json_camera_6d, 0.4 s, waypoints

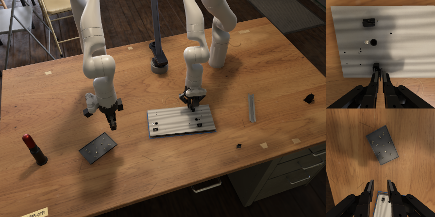R -210 59 1164, 0 64 77, -31 -73 61, 30. L 138 -22 1385, 1 63 77, -99 10 -7, 8. Camera 1109, 0 -63 -77
{"right": {"position": [-0.210, 0.059, 1.164], "rotation": [-0.951, 0.238, -0.196, -0.308, -0.734, 0.605], "gripper": 0.030}, "left": {"position": [0.138, -0.022, 1.385], "rotation": [0.120, 0.768, -0.630, -0.993, 0.096, -0.071], "gripper": 0.008}}

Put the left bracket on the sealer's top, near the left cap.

{"right": {"position": [-0.209, 0.058, 1.165], "rotation": [-0.952, 0.228, -0.204, -0.306, -0.738, 0.602], "gripper": 0.030}, "left": {"position": [0.148, -0.039, 1.352], "rotation": [0.119, 0.762, -0.636, -0.993, 0.095, -0.071], "gripper": 0.009}}
